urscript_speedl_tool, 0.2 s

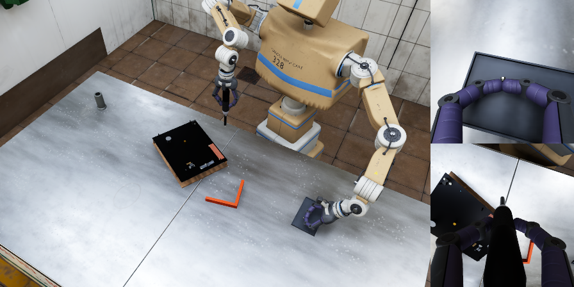R 40 1040 1139, 0 100 -2, 96 0 -29, 22, tips 0 -18 146, 0 20 146. L 346 1264 720, -64 74 19, 29 0 96, 0, tips 0 7 130, 0 -6 131. Base. Camera 1270, 0 75 66, 100 0 0

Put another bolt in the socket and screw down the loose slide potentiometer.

speedl(in_tool([0.000, 0.000, 0.000, 0.00, 0.00, 0.00]), a=5) # right
rq_move(240) # right
set_thumb([0.000, 0.000, 0.000]) # right
set_index([0.000, 0.000, 0.000]) # right
speedl(in_tool([0.000, 0.000, 0.000, 0.00, 0.00, 0.00]), a=5) # left
rq_move(255) # left
set_thumb([0.000, 0.000, 0.000]) # left
set_index([0.000, 0.000, 0.000]) # left
set_base([0.000, 0.000, 0.00])
